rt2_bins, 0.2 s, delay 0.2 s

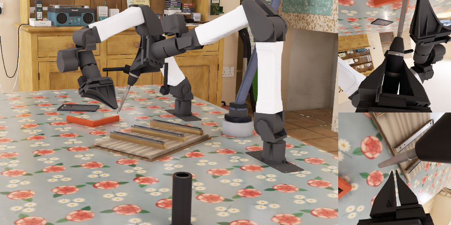R 384 -136 92, -17 54 -83, -20 80 56, 7. L 307 -141 205, 41 -86 -30, 89 31 34, 34. Camera 938 1542 473, -40 -89 -22, -92 40 2

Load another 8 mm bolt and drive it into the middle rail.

0 126 148 119 131 126 149 254 131 145 134 131 150 143 173
